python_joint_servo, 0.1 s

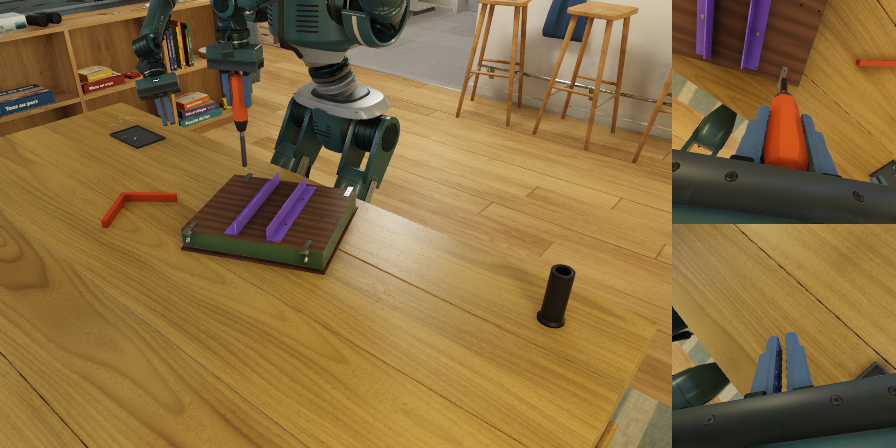R joints 57 87 -86 123 -83 40 -31, 343 -272 90, 19 51 -84, 83 -54 -14, 7. L joints 123 28 -119 114 -67 69 -79, 387 93 241, 0 0 -100, 46 -89 0, 30. Torso joints 388. Base. Camera 1159 1033 661, -65 -55 -52, -65 76 0
right.servo_j([1.002, 1.526, -1.505, 2.150, -1.444, 0.702, -0.535])
right.gripper.move(0.007)
left.servo_j([2.155, 0.491, -2.081, 1.989, -1.162, 1.197, -1.379])
left.gripper.move(0.030)
torso.move(0.388)
base.move(0.000, 0.000, 0.000)

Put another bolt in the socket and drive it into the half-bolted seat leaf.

right.servo_j([1.019, 1.511, -1.474, 2.071, -1.560, 0.901, -0.406])
right.gripper.move(0.008)
left.servo_j([2.144, 0.488, -2.089, 1.986, -1.171, 1.191, -1.373])
left.gripper.move(0.001)
